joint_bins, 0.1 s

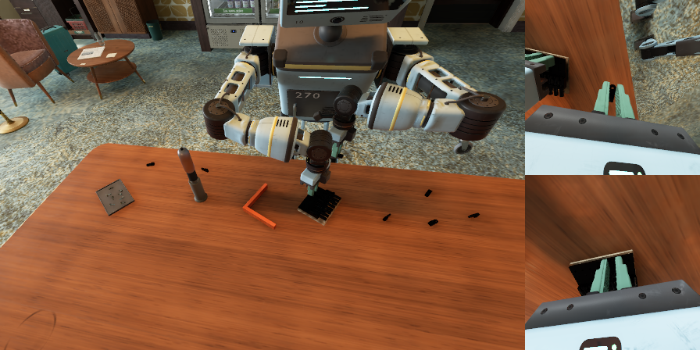R joints 114 14 -96 101 -98 84 -155, 443 -3 32, -1 0 -100, -88 47 1, 13. L joints 122 25 -94 135 -92 87 -8, 311 69 99, 0 0 -100, -88 47 0, 12. Torso joints 349. Base. Camera 994 -50 717, -65 -15 -74, -17 98 -5

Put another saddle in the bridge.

128 128 129 128 129 128 128 65 128 128 128 128 128 128 128 22 128 128 128 128
